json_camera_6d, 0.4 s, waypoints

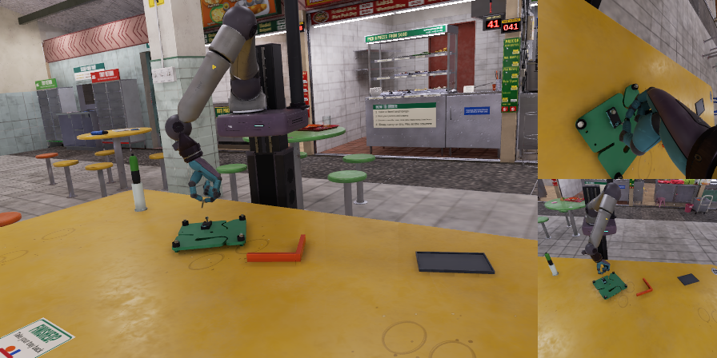R -196 73 1265, -14 99 -9, 89 16 42, 0, tips 17 35 106, 19 56 108, 7 43 70, -10 41 62, -21 39 56. Base. Camera 421, -8 -97 -22
{"arm": {"position": [-0.196, 0.073, 1.265], "rotation": [-0.427, 0.027, 0.904, 0.894, 0.165, 0.418], "gripper": 0.000, "thumb": [0.017, 0.035, 0.106], "index": [0.019, 0.056, 0.108], "middle": [0.007, 0.043, 0.070], "ring": [-0.010, 0.041, 0.062], "little": [-0.021, 0.039, 0.056]}, "base": [0.000, 0.000, 0.000]}

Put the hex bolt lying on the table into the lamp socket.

{"arm": {"position": [-0.191, 0.078, 1.232], "rotation": [-0.054, -0.255, 0.965, 0.920, 0.364, 0.147], "gripper": 0.000, "thumb": [0.018, 0.035, 0.106], "index": [0.018, 0.054, 0.107], "middle": [0.007, 0.043, 0.070], "ring": [-0.010, 0.041, 0.062], "little": [-0.021, 0.039, 0.056]}, "base": [0.000, 0.000, 0.000]}
